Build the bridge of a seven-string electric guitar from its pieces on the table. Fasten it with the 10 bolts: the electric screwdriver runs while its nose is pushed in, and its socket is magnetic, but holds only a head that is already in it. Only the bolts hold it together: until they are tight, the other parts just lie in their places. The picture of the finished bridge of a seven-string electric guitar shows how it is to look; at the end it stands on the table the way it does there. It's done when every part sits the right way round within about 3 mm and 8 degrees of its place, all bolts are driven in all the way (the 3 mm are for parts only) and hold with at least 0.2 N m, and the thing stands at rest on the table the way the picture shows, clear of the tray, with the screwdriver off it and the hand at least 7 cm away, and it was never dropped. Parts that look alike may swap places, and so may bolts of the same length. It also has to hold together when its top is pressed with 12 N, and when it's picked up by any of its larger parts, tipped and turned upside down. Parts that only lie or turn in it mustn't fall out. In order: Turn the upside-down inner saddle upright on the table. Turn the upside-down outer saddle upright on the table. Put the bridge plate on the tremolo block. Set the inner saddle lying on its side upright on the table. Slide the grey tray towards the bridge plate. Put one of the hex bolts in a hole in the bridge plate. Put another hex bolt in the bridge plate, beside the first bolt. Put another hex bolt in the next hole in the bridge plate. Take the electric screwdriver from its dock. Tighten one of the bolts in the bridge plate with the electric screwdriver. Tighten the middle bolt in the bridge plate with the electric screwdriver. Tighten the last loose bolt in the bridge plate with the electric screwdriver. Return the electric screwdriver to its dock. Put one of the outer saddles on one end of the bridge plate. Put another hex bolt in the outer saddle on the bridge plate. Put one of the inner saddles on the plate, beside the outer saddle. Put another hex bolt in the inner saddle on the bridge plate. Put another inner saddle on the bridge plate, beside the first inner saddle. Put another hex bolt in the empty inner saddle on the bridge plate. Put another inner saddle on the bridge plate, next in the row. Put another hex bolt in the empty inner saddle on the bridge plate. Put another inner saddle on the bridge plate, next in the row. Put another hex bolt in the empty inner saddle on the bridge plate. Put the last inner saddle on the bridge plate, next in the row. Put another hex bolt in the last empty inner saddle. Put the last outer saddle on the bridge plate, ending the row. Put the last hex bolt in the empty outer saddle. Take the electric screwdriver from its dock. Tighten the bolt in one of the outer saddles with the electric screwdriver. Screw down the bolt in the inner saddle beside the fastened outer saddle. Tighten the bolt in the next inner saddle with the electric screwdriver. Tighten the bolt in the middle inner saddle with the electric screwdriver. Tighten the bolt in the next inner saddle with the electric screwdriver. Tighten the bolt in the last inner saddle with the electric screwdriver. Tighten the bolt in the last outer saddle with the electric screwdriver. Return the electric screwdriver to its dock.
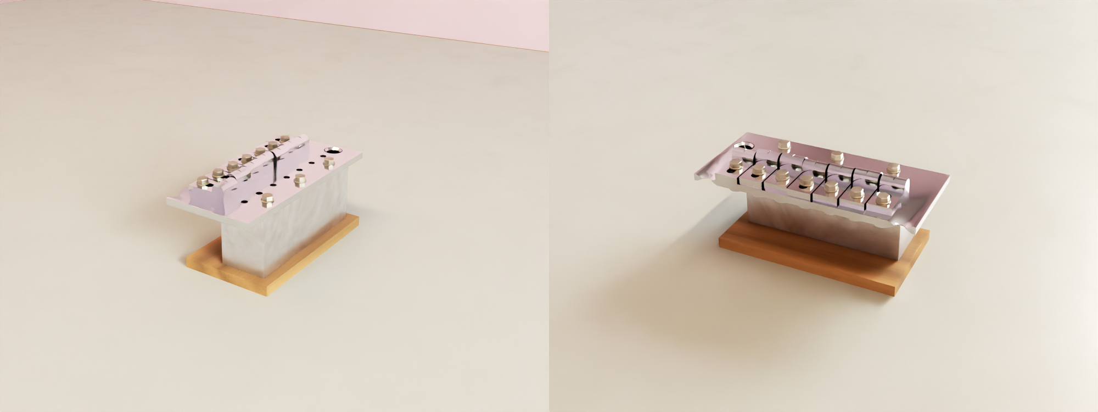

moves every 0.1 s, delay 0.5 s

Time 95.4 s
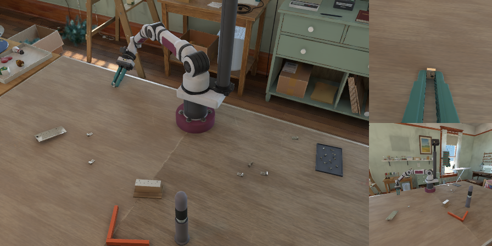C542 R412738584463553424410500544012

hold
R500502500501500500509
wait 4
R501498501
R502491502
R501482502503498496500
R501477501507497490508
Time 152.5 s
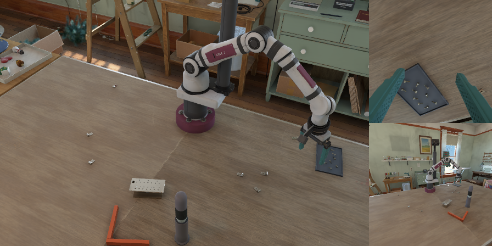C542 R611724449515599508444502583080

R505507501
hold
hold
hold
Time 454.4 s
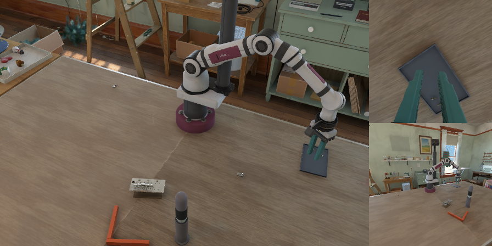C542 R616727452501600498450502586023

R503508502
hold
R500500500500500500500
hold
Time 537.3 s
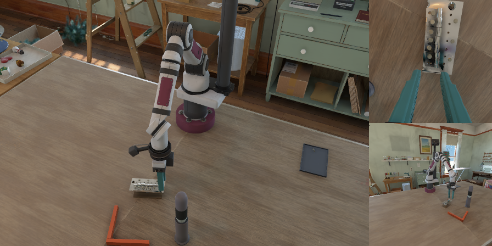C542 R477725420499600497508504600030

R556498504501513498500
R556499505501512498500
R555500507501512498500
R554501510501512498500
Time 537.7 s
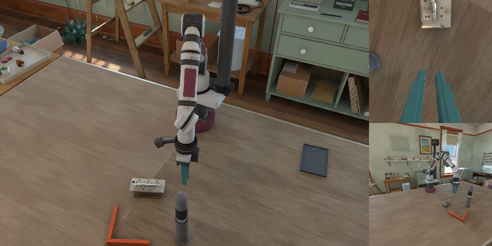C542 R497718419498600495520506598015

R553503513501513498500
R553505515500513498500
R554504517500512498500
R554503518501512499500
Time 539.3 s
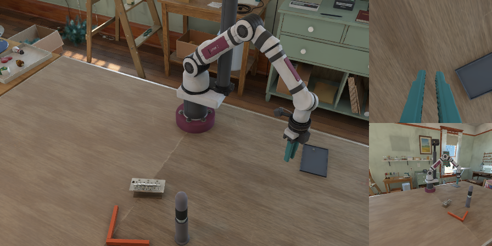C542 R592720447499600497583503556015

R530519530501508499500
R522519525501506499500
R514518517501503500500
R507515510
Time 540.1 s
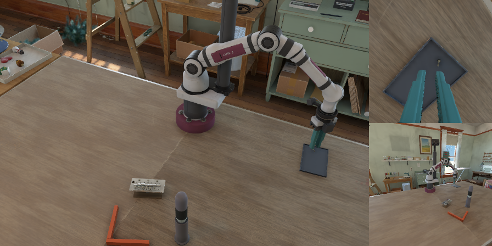C542 R623732471499600498596502528015

hold
hold
hold
hold
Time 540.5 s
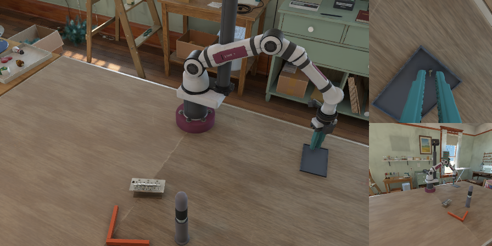C542 R626737475499600499596502527015

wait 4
R500500500500500500496
R500502500
R500504501
R500507501500499501500
R499509501
R499509501
R500506501
R500503500
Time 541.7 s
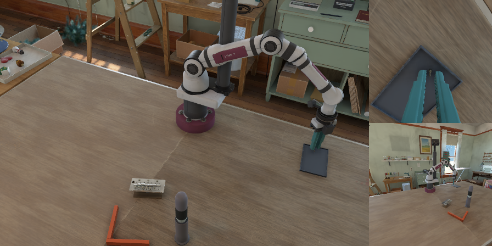C542 R626737475499600499596501527013

R500502500500500500496
hold
hold
hold
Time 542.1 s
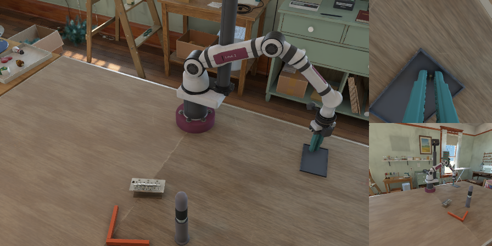C542 R626741475498600499596502528011

hold
hold
hold
hold
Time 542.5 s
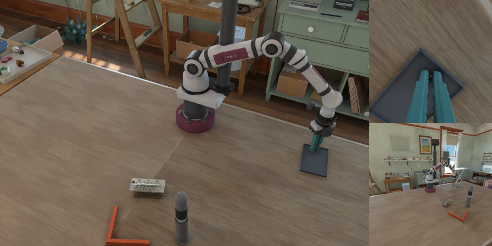C542 R626741475498600499596502528006

hold
R500498500
R499493499
R497493494
R495498489
R496503491
R498505496
R499505499
R499504500
hold
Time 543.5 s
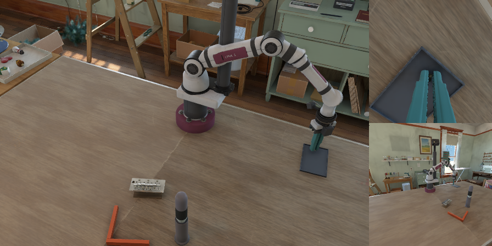C542 R625739474498600499596502528006

hold
R500502500
hold
hold
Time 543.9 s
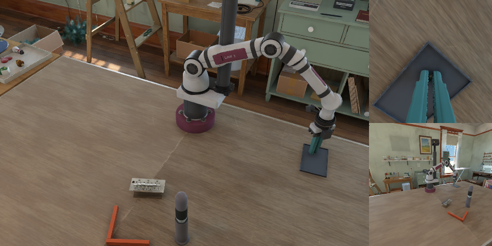C542 R624740472498600499596502528006

R500502500500500500505
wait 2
R501502501
hold
R501498501
R501494501500500500506
R501488501500501500500
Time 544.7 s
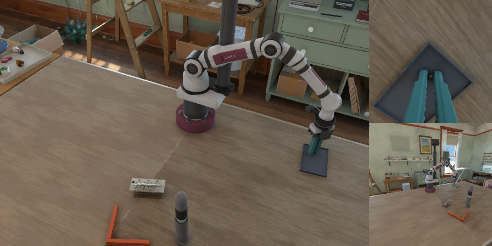C542 R624741472498600499596502528011

R500485501
R499488503500502500500
R499494505500504500500
R499499504
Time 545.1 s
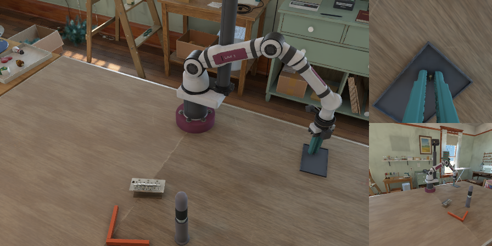C542 R624740472498600499596502528017

hold
hold
hold
hold
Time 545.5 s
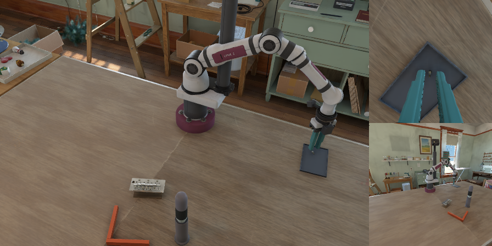C542 R624735473498600499597502525017

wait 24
R500501500500500500497
R500504500500501500500
R500507500500501500507
R500511500500501500500
R499513499
R500510499
R500506500500500499500
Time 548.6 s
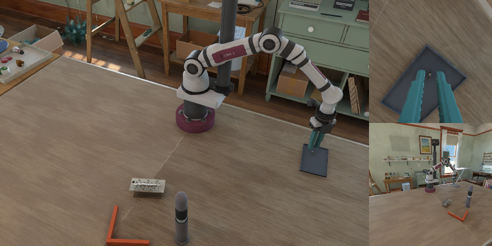C542 R624735474498600499597502523017

hold
R500502500500500500486
hold
hold
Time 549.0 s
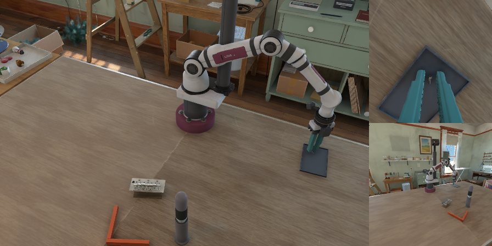C542 R624739474498600499598502522017

hold
hold
hold
hold
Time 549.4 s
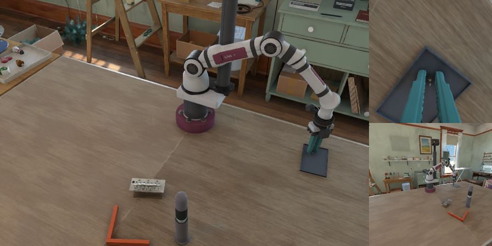C542 R624741474498600499598502522014

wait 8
R500498501
R500491500
R497482496
R489474489499498501500
R479472480497494504500
R468478469496489508500
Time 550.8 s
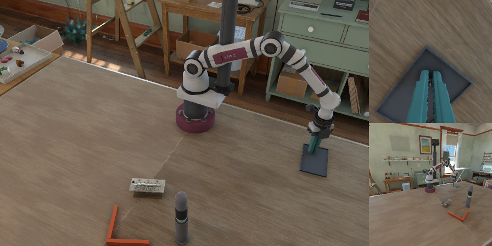C542 R624741474498600499598502522006

R460484463495486511500
R456488462495484514500
R453490463496484516500
R451491466498484517500
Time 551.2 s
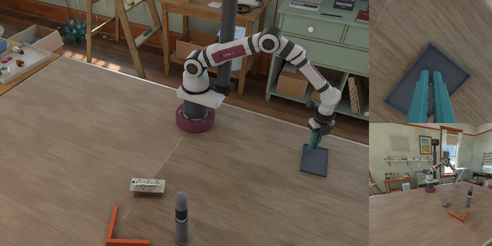C542 R623735472499600499597501522006

R450491468499484519500
R451491470500484520500
R451492471502485520500
R451494471503486520500
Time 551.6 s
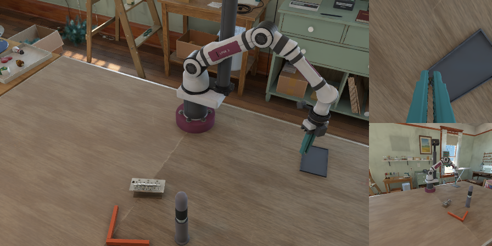C542 R605726457486599491590516541006

R450494472505487521500
R448494474506487522500
R445494476508488522500
R443496477509490522500
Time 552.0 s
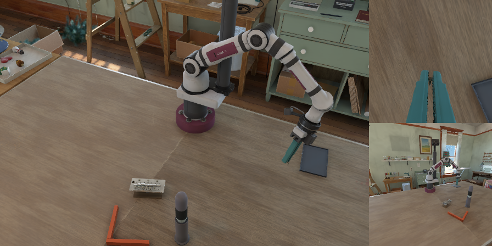C542 R584722443465592485571537560006

R442497480511491523500
R442498483512492522500
R442498485514493522500
R442497486515495521500
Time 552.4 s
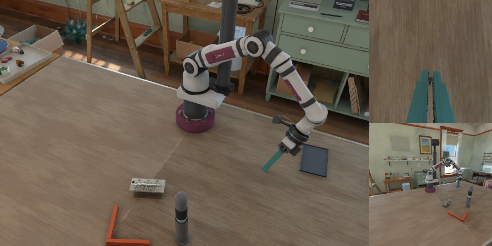C542 R565719433446582483549547574006

R442498487516497520500
R442501489516498520500
R444503491516499518500
R448504492516500516500
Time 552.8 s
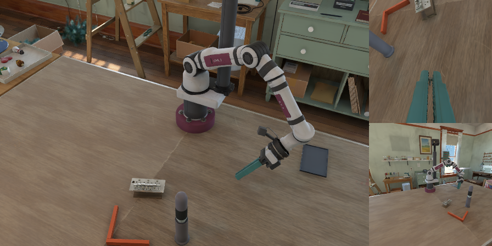C542 R538717423423562486520544588006

R454506494515501514500
R461508497512502511500
R471510498508502507500
R484511498504502503500
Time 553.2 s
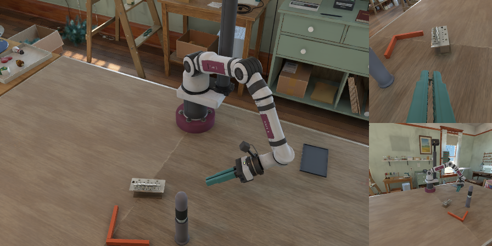C542 R516716417410544493506527596006

R493509498
hold
hold
hold
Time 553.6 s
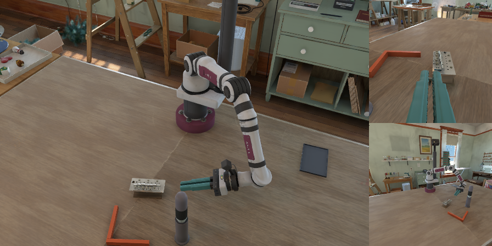C542 R496718414403524503504506600006

hold
hold
hold
hold
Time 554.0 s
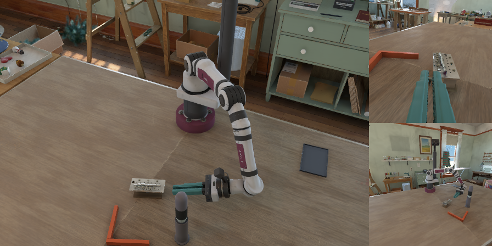C542 R489722413402519506507501600006

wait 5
R496500501
R491500503
R484500506
R478500509
R477500509
R480501508
R485502506
R490503504
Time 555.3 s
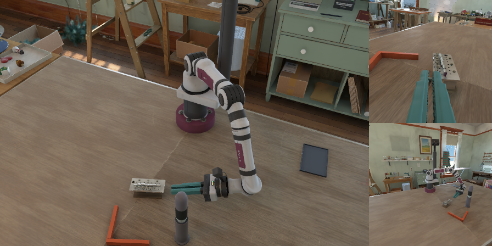C542 R487722414402519506506501600006

R495503502
hold
hold
hold
